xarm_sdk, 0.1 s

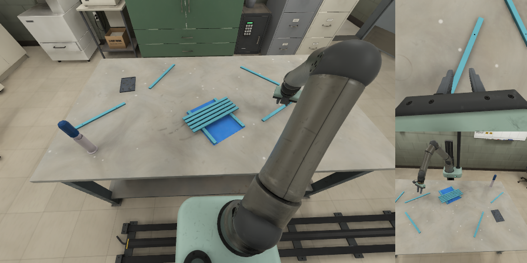R 603 -322 79, 33 -30 -89, -48 -87 12, 34. Base. Camera 5 149 670, 57 -1 -82, -2 -100 0
arm.set_servo_cartesian([603.4, -322.1, 79.1, 172.5, -25.6, -25.6])
arm.set_gripper_position(260)
base.move(0.0, 0.0, 0.0)

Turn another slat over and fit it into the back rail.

arm.set_servo_cartesian([588.9, -372.0, 77.1, 174.0, -29.7, -21.8])
